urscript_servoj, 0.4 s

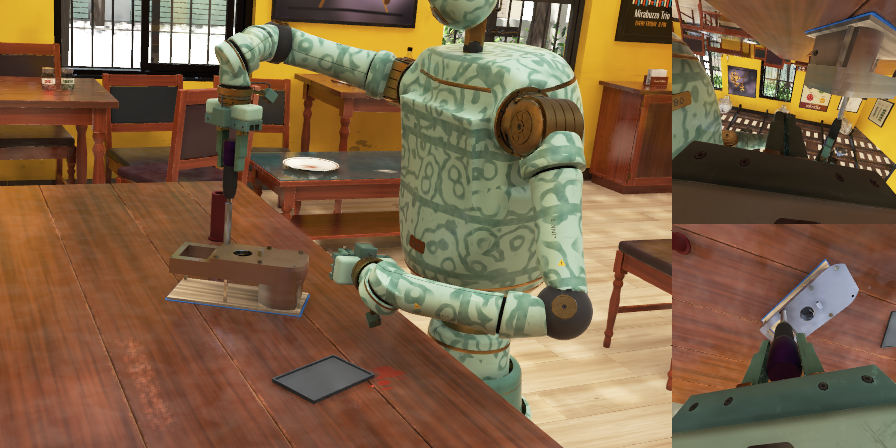R joints 114 42 -100 104 133 -105 64, 487 -191 1025, 1 1 -100, -49 87 0, 35. L joints 12 35 -36 112 131 -64 -71, 319 19 893, -10 -99 -6, 99 -10 8, 4. Torso joints 303. Base. Camera 1017 1432 1423, -41 -87 -29, -91 41 8
servoj([1.9833, 0.7305, -1.7512, 1.8100, 2.3299, -1.8286, 1.1178]) # right
rq_move(175) # right
servoj([0.2076, 0.6042, -0.6237, 1.9576, 2.2803, -1.1164, -1.2466]) # left
rq_move(246) # left
set_torso([0.303])
set_base([0.000, 0.000, 0.0000])

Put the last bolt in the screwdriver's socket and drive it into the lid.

servoj([1.9741, 0.7293, -1.7532, 1.8079, 2.3209, -1.8230, 1.1163]) # right
rq_move(198) # right
servoj([0.1876, 0.5730, -0.6349, 1.9276, 2.3323, -1.1162, -1.2404]) # left
rq_move(255) # left
